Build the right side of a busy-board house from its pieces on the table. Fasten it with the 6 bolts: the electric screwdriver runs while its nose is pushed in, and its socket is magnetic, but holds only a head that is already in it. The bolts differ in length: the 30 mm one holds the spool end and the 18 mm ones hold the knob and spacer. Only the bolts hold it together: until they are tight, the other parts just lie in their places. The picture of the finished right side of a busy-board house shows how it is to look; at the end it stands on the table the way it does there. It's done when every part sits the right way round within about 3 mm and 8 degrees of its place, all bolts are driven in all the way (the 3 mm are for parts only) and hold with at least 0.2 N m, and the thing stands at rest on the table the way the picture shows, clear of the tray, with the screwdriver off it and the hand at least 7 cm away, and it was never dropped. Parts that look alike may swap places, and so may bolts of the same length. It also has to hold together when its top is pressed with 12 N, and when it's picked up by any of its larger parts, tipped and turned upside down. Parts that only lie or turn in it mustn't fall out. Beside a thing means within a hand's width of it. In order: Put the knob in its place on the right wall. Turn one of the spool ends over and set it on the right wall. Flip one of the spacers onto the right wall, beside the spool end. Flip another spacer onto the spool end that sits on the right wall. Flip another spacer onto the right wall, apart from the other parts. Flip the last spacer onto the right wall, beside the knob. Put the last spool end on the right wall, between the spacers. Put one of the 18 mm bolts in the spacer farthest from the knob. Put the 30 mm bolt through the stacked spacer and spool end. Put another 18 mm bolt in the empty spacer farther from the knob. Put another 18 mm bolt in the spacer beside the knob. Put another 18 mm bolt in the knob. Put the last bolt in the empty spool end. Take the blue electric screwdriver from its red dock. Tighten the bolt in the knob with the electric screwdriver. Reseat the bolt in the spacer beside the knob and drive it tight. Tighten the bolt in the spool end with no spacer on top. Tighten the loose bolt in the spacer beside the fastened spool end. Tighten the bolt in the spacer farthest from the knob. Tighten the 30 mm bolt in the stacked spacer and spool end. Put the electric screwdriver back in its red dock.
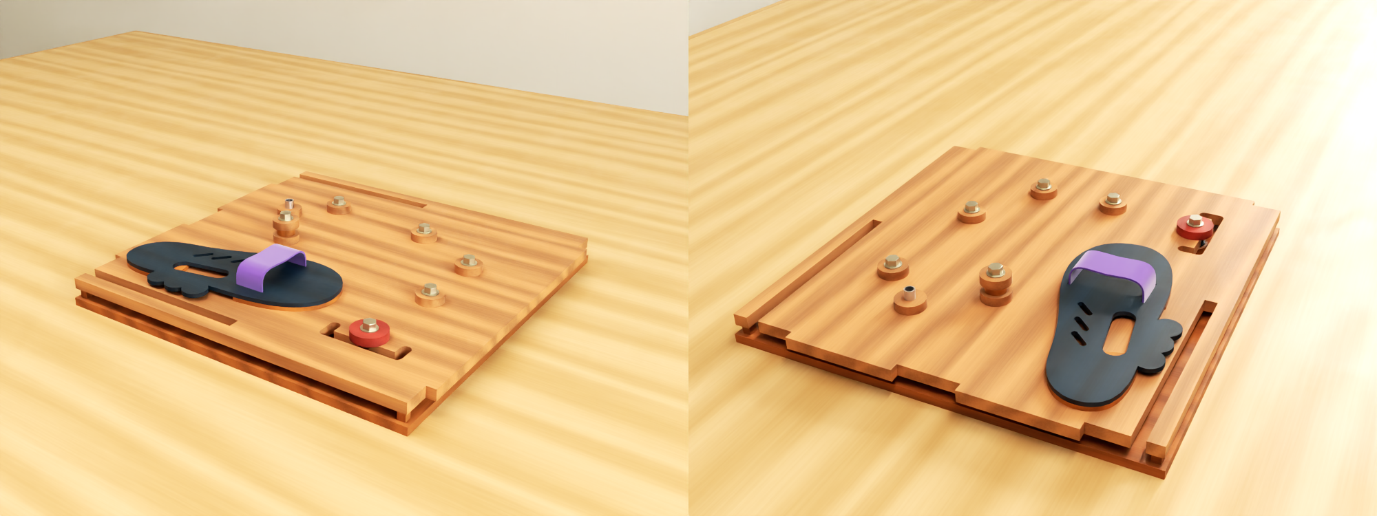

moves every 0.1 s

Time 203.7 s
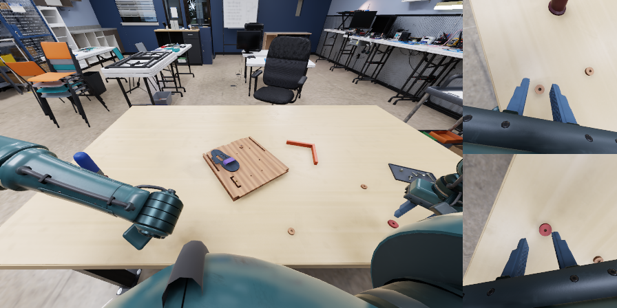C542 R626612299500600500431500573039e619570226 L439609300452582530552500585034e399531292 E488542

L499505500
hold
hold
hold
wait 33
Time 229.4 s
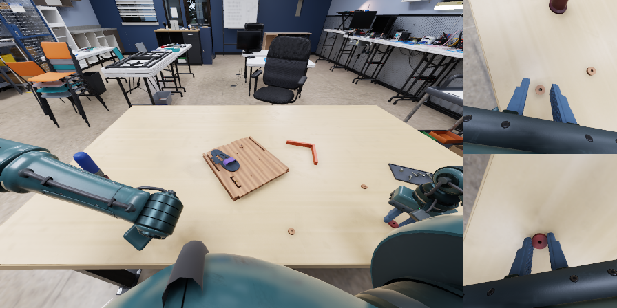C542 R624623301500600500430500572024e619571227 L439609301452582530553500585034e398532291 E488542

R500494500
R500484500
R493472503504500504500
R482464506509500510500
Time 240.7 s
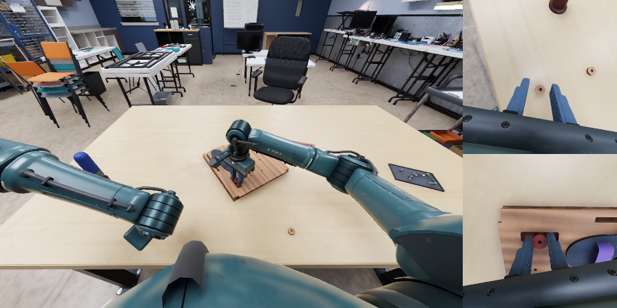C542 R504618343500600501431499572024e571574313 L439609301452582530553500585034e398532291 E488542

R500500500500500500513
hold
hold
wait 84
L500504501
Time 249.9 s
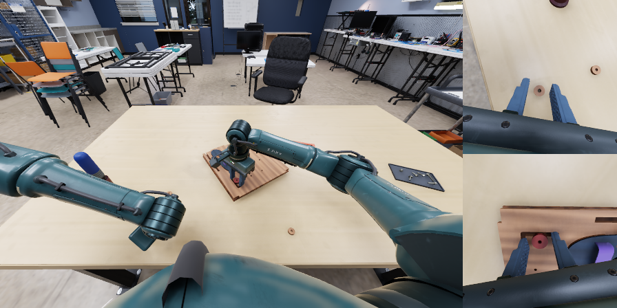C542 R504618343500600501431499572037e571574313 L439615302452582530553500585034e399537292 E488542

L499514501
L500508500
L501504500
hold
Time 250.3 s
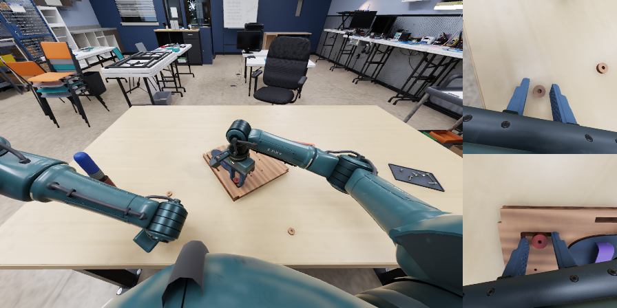C542 R504618343500600501431499572037e571574313 L439620303452582530553500585034e400540293 E488542

L500501500
L500500500500500500466
L500500500
hold
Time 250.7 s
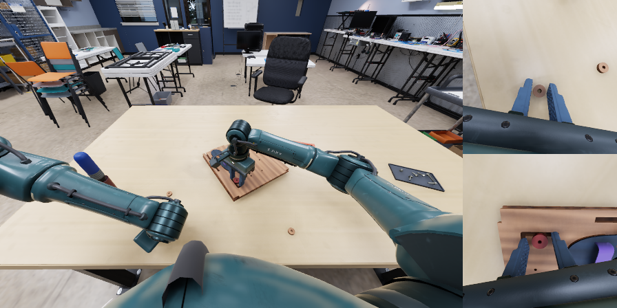C542 R504618343500600501431499572037e571574313 L439620303452582530553500585020e400540293 E488542

hold
hold
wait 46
R500496500 L500496500
R500489500 L500487500
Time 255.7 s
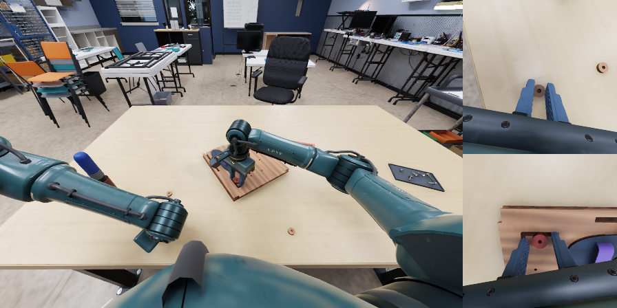C542 R504617343500600501431499572037e571574313 L439620303452582530553500585018e400539293 E488542

R499478498500497503497 L502477502501500495500e489482492
R497468495500493510500 L505470504502499487500
R495464492500489516500 L509469506503497479500
R493465488501486522500 L514473507503496472500
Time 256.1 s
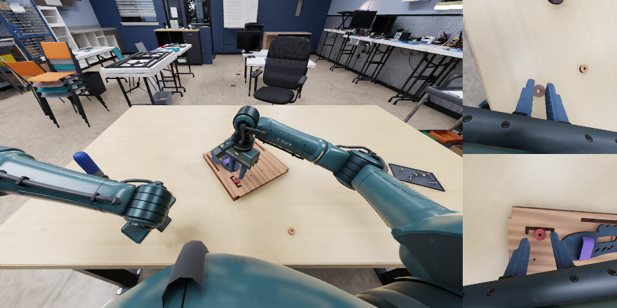C542 R503606342490599501426492567034e576571312 L441609304463587531551491585018e390531285 E488542

R492470486503484525500 L516480508501496469500e460497460
R493474485505484526500e530508482 L516482510500496469500
R492476484506484526500 L516483511499496468500
R492477483507485526500 L517483510498496468500e475510462
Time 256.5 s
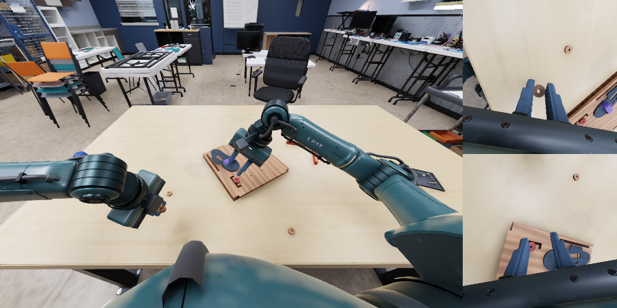C542 R500594336454589501421459547034e589574305 L447600307503595530536471588018e374533268 E488542

R492476483509486526500 L516482510496496469500
R492477482510487526500 L516482511494496469500
R491477482511488526500 L516483511493496469500
R489475480512490526500 L516482510492497469500
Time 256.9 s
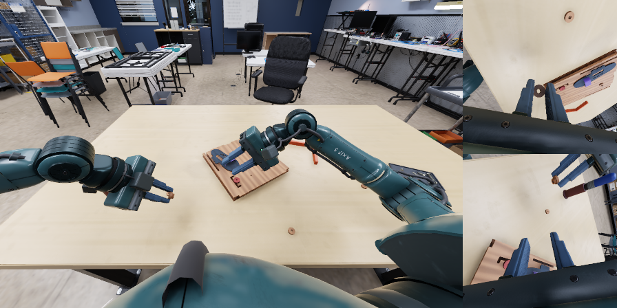C542 R495582327421561500440422519034e598578294 L456591312550584523513467594018e367537257 E488542

R486477480512492524500 L517482510491498470500
R482482481511494521500 L518482511490499470500
R480490486508496515500 L519482511488500470500
R483498493 L521482510487501470500
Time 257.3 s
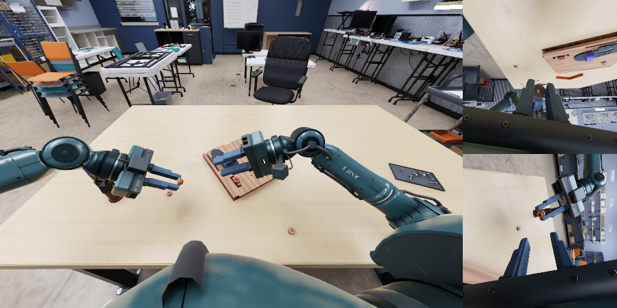C542 R488574320406535500465406500034e599585287 L463583317581557512499481598018e367546256 E488542

R489503498 L524485508488501473500
R495502500 L527490506489502476500
L525495503492502483500
L520499501496501492500e510518510
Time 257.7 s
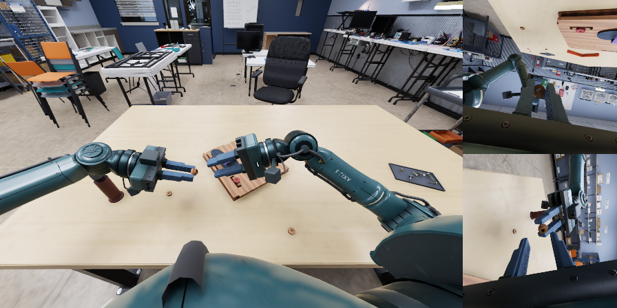C542 R485574319406534500466406499034e597587287 L474579319596528502498499600018e372557262 E488542

L513501500
hold
hold
hold
hold
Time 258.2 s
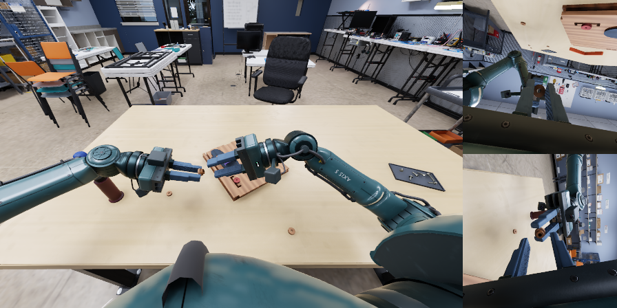C542 R485575319406534500466406499034e597587287 L477579319596526502498500600018e373560263 E488542

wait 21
R499500500
R495502500
R491504500
R487505500500500501500
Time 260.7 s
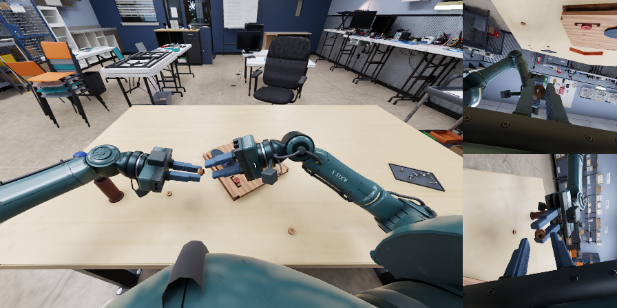C542 R483575319406534500466406499034e595588288 L477579319596526502498500600018e373560263 E488542

R486506500
R488505500
R491503500
R495501499
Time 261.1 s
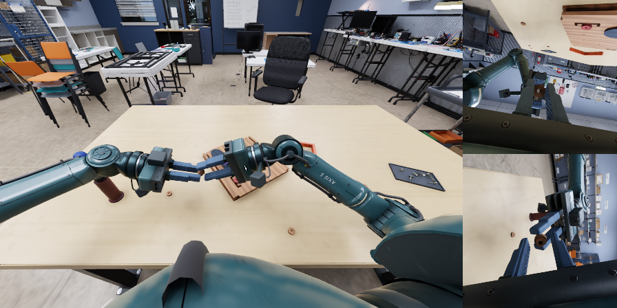C542 R478577319406533499467406499034e591590290 L477579319596526502498500600018e373560263 E488542

R498500500
R499500500
hold
hold
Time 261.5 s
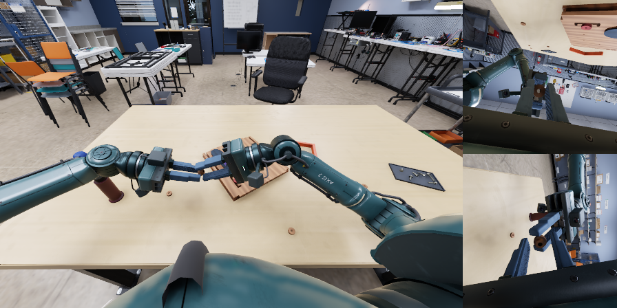C542 R477577319406533500467406499034e590590290 L477579319596526502498500600018e373560263 E488542

R500500500500500500466
hold
hold
hold
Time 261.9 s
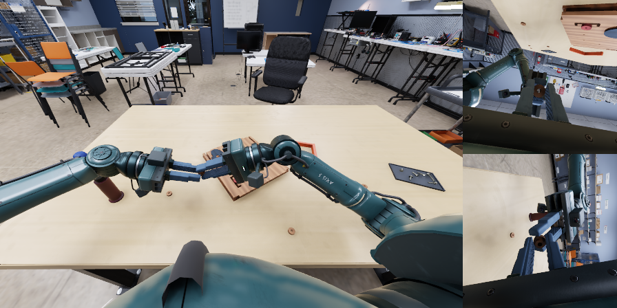C542 R477577319406533500467406499019e590590290 L477579319596526502498500600018e373560263 E488542

hold
hold
hold
hold
hold
hold
L500500500500500499500
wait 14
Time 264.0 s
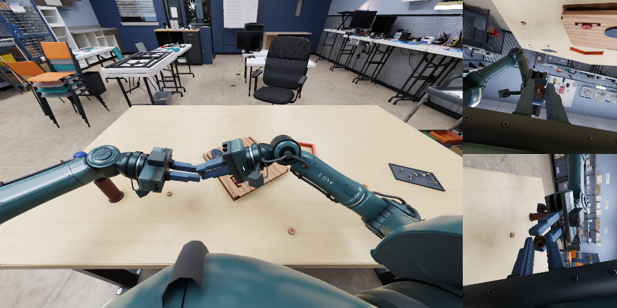C542 R477577319406534500466406499019e590590290 L477579319597526502498500600018e373560263 E488542

L500500500500500500515
hold
hold
hold
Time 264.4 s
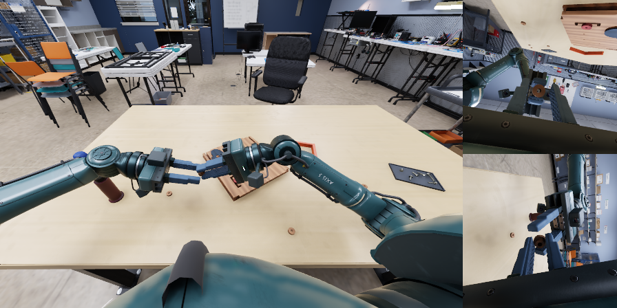C542 R477577319406533500467406499019e590590290 L477579319597526502498500600033e373560263 E488542

hold
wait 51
R507498502 L493497500
R516496505 L483494499500500501500
R522500517500500496500 L474498501502499509500
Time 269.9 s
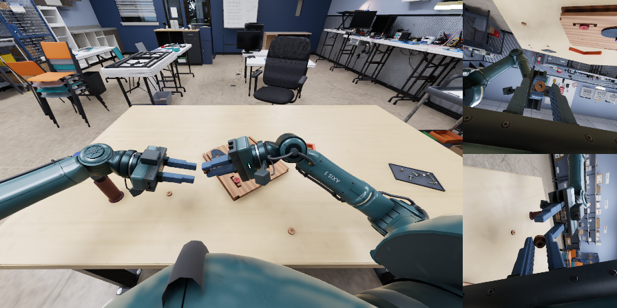C542 R482577321406534499466406499019e593589289 L472578319596528502498499600033e372559261 E488542

R523508531500500490500 L468505504505499518500
R519514538500500485500 L470513506506499526500
R513518538500500482500 L475518507507499531500
R510519536501500481500 L480520508507500534500
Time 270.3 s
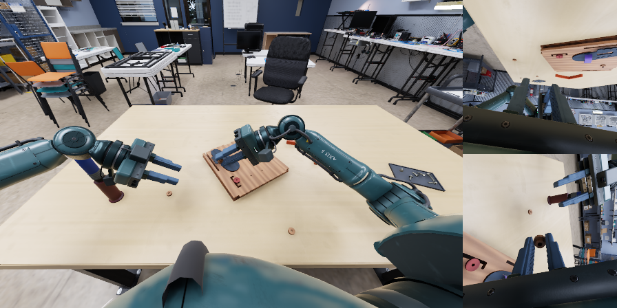C542 R489583337416554499446416500019e593582296 L460584322578562509499487599033e369548260 E488542

R510518533501500480500 L483520508506500534500e507469518
R511517531501501480500 L483520508505500534500
R511516530501501480500 L483520508505501534500
R510515529501501481500 L484519507504502534500
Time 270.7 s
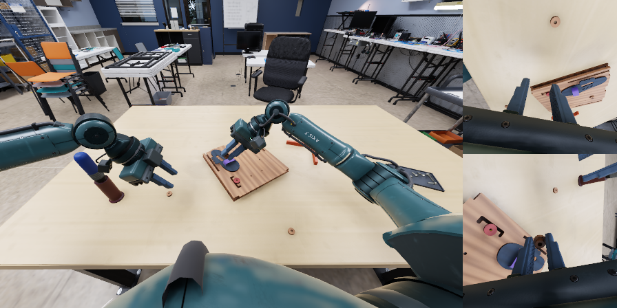C542 R494590348433574499426433500019e586575306 L454592325543589514507481598033e374537269 E488542

R510514528501501481500 L484517508503503535500
R510514527500501481500 L484517508502503535500e532479534
R510513529500501480500 L485516508501502534500
R510513530501500480500 L485516508500502534500
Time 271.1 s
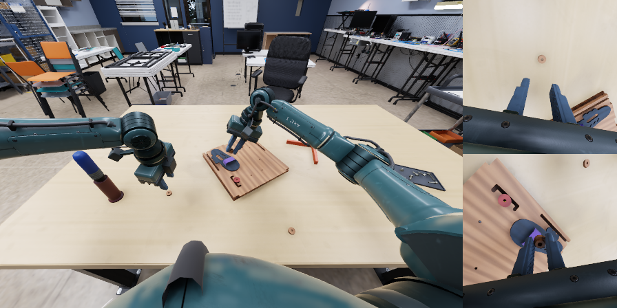C542 R498595361457590499410457501019e576567314 L447598329495598518520484597033e387528282 E488542

R510514531501500481500 L484517507499503534500
R510517532501501481500 L485518507497502532500e545499530
R510519533501501481500 L487519506497501527500
R510523531502500482500 L492518504498501518500
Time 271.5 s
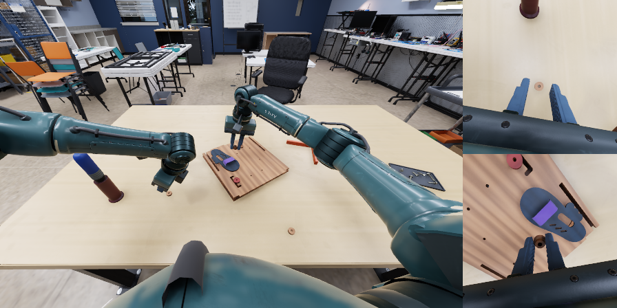C542 R504604376488599499401488502019e561560320 L441607333448584517528498596033e406528295 E488542

R509526528502500485500 L496516502499501508500
R506524518501500491500 L498510501
R502520508501500496500
R500513502
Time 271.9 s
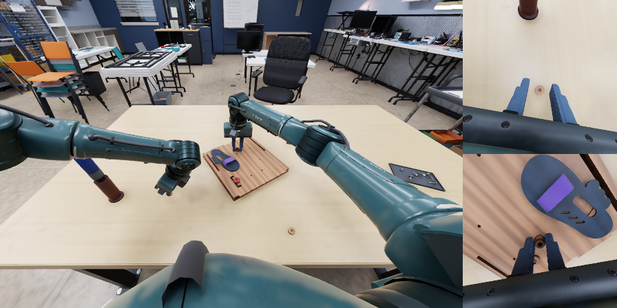C542 R506612382500600500400500502019e550558321 L440611333445582517529500596033e410531297 E488542

hold
hold
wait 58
R500501500
R500503500
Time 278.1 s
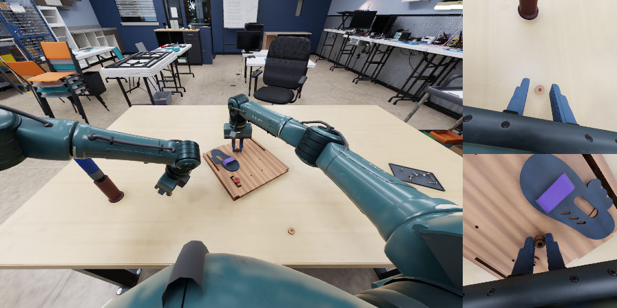C542 R506614383500600500400500501019e549559321 L440611333445582517529500596033e409531297 E488542

R500506499
R500507499
R500507500
R500505500
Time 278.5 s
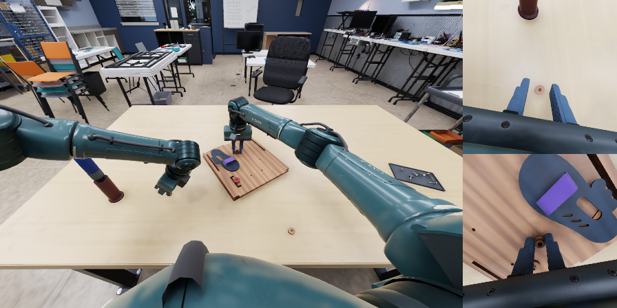C542 R506616382500600500400500501019e549560321 L440611333445582517529500596033e409531297 E488542

R500503500
hold
hold
R500501500
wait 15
R500501500500500500514
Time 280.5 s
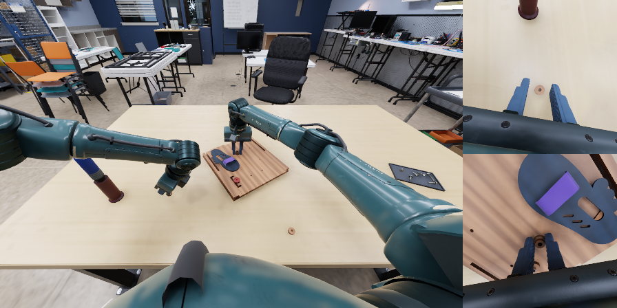C542 R506617382500600500400500501019e549560321 L440611333446582517529500596033e409531297 E488542

R500501500500500500513
hold
hold
hold
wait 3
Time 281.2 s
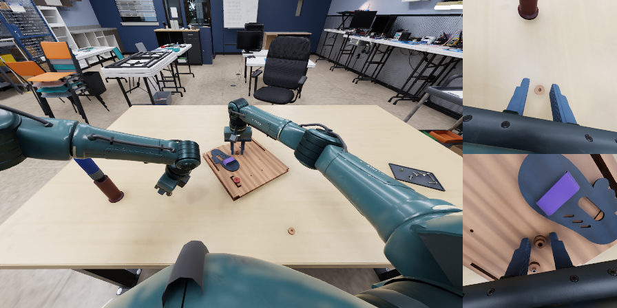C542 R506617382500600500400500501032e549560321 L440611333445582517529500596033e409531297 E488542

hold
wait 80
L500502500
L499506502
L499512503
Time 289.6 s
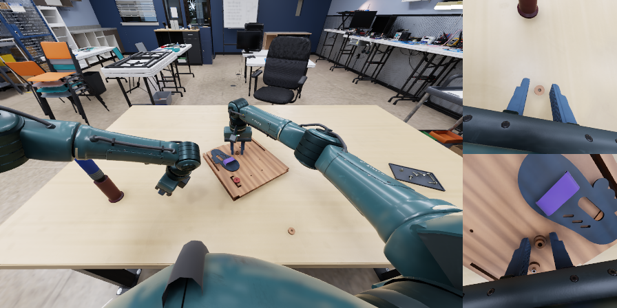C542 R506617382500600500400500501032e549560321 L440612333445582517529500596033e409532297 E488542

L498517504
L498519503e505509503
L499516502
L501510500
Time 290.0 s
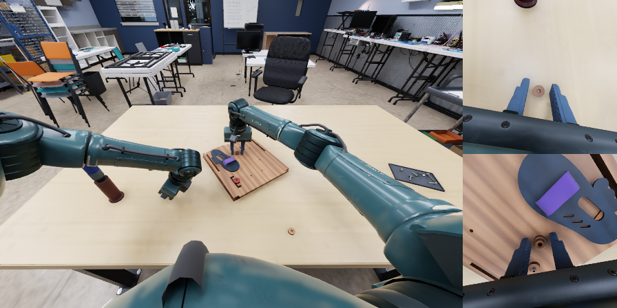C542 R506618382500600500400500501032e549560321 L439620335445582517529500596033e411536298 E488542

L500506500
L500502500
hold
L500500499500500500466
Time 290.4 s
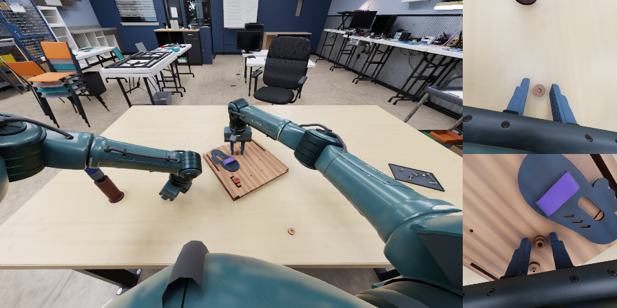C542 R506618382500600500400500501032e549560321 L439621335445582517529500596033e411537298 E488542

hold
hold
hold
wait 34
R500499500 L500499500
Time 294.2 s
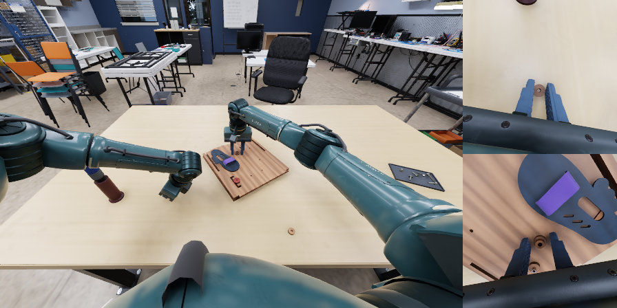C542 R506618382500600500400500502032e549560321 L439621334445582517529500596018e411537298 E488542

R500491500 L500491500
R500481499500500501505 L501481500500500499500
R501468492500500505500 L507470500501499491500
R502459485500500510500 L515464499502499481500
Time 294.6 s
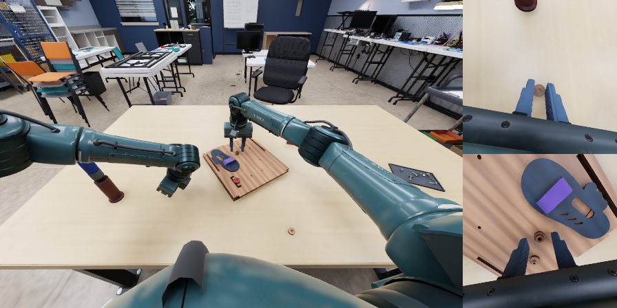C542 R506610381497600500400497501037e554558321 L441614334450585517528498596018e408533296 E488542

R504461478499500515497e543505495 L522465497502498472500e465483479
R505469472499500518500 L527470496502497467500
R504478471499499519500 L530476495501497466500
R503483470498499520500 L532481495500498466500
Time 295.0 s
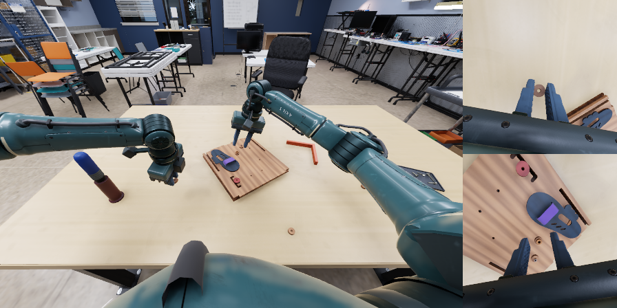C542 R507596370473596501404473501034e573562317 L452600332492598518521484597018e392529287 E488542

R502485470498500520500 L532482496499498466500
R503485471499500519500 L531482496498498466500e476517480
R503485472499499519500e532515478 L530482495497497465500
R503485473499499520500 L531482495496498465500
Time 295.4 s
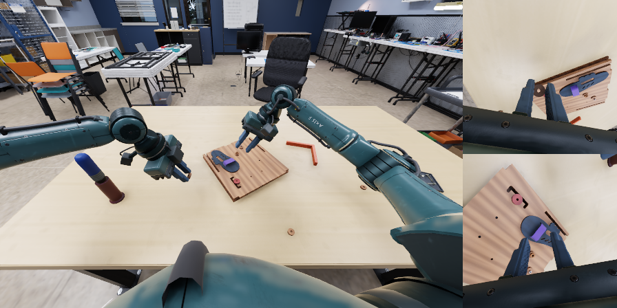C542 R508589357446584501416446500034e588569308 L465592330541590515508481598018e382538279 E488542

R503486473499499520500 L532481495495499465500e488528486
R503483473499499519500 L533479495494499466500
R503484471499499519500 L535480494493500466500
R504483470499500520500 L537480495493501466500
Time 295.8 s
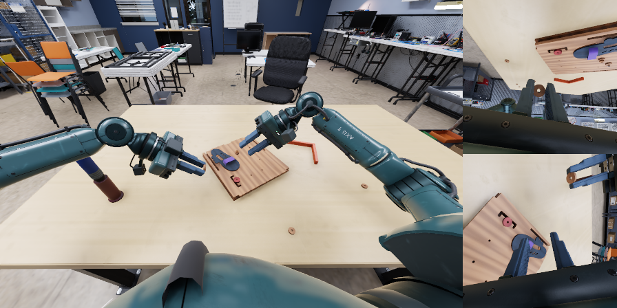C542 R509581345424565500435424499034e600573296 L479582327580559507499489599018e379549274 E488542

R504483467499500520500 L538484496494501470500
R503482464499499519500 L537490497494501474500
R498484464500499517500 L530497498496501483500
R492488467500499514500 L520503499498501493500
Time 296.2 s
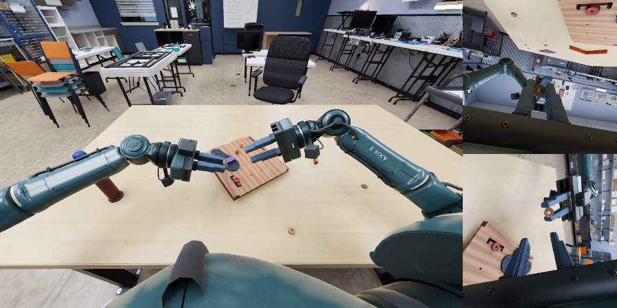C542 R510574330409542500458409499034e611575281 L494577325596527502498499600018e384566276 E488542

R487496478500499509500 L510503500
R485502492499500504500
R490503499 L500501500
R497501500
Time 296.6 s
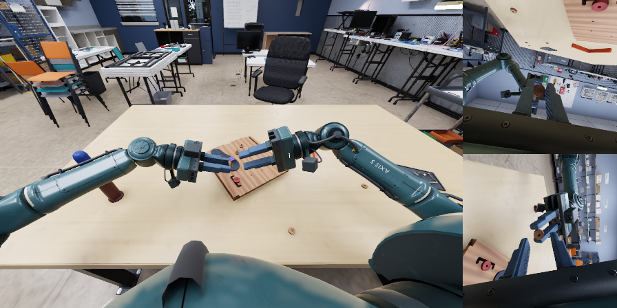C542 R505573324406534499466406499034e610578278 L497578325597526501499500600018e386567277 E488542

R500501500
hold
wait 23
R498501500
R492504500
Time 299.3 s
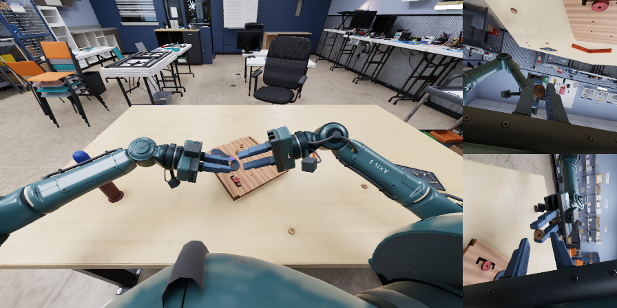C542 R504574325406534499466406499034e610578279 L497578325597526501499500600018e386567277 E488542

R486507501
R484507501501501500500
R486505501
R492503501
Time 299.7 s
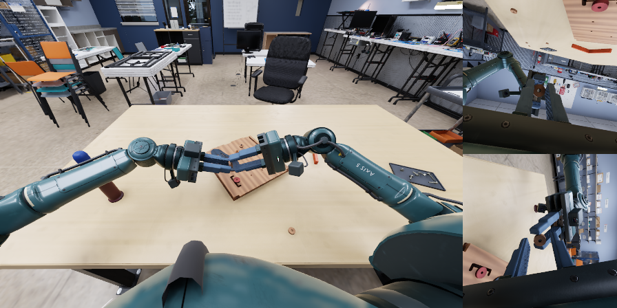C542 R498576325406534500466406499034e606581282 L497578325597526501499500600018e386567277 E488542

hold
R500501500
R500500500500500500466
hold
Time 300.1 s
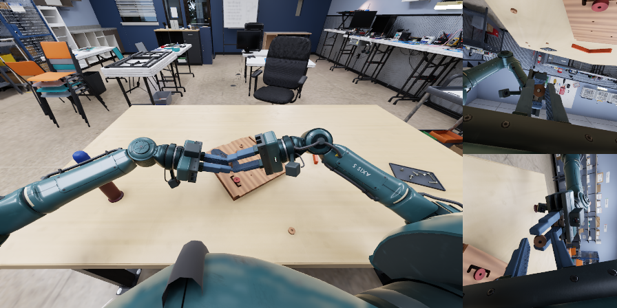C542 R497577325406534500466406499034e605582282 L497578325597526501499500600018e386567277 E488542

R500500500
hold
hold
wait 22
L500500500500500500515
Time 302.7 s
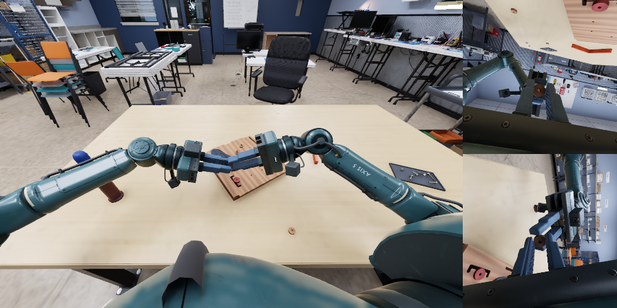C542 R497577325406534500466406499019e605582282 L497578325597526501499500600018e386567277 E488542

hold
hold
hold
hold
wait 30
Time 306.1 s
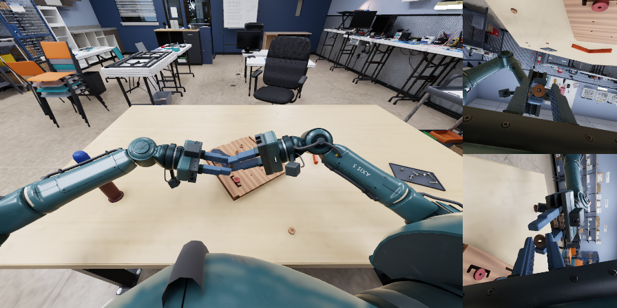C542 R497577325406534500466406499019e605582282 L497578325597526501499500600033e386567277 E488542

R504499501 L496499500
R512497502 L489497499
R519499511500500497500 L477495499500500502500
R523505527500500492500 L464493499500499505500e481483484
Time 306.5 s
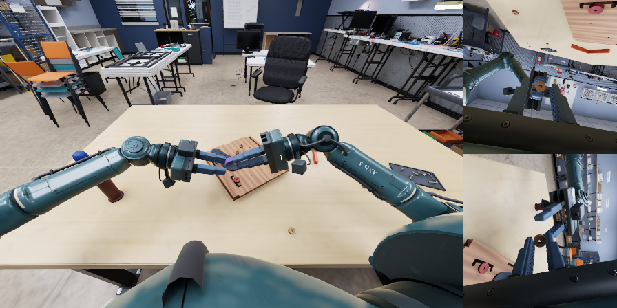C542 R502576327407536500464407499019e607580281 L492577325596527501499500600033e383566274 E488542

R520512539500500487500 L456493499499499509500
R514517542500500484500 L452496497498499513500
R509518539500501481500 L453499496497498516500
R507517536500501480500 L456500496497497517500
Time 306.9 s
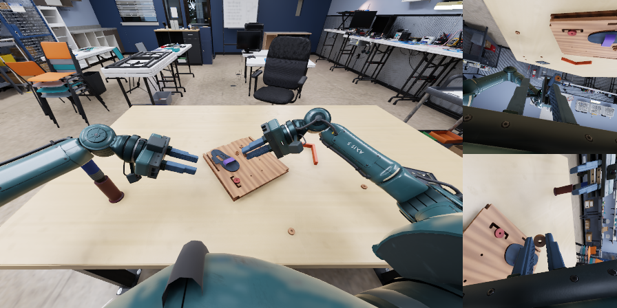C542 R509583344417556500444417500019e602576291 L472576325590544503496502600033e374556266 E488542

R507515533501501481500 L459502496498498518500
R508515531501501481500 L462503496498498518500
R508515530500500480500 L462502496498498518500
R507515530500500480500 L462502495497497518500e493480489
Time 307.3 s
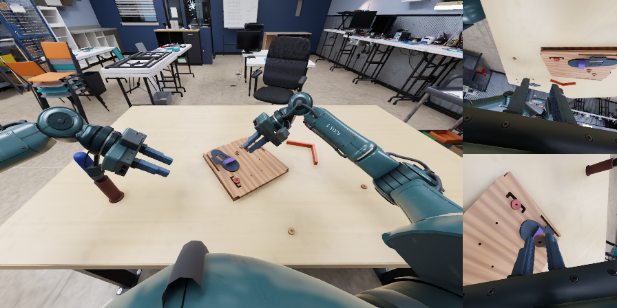C542 R513590358437577500423437500019e593571303 L454577323575566505492502600033e369547260 E488542

R507514530501501481500 L461502496498497517500
R507513531501501481500 L460502496498497517500
R506514530501500481500 L458502496498497517500
R506515531501500481500 L455502496498497518500
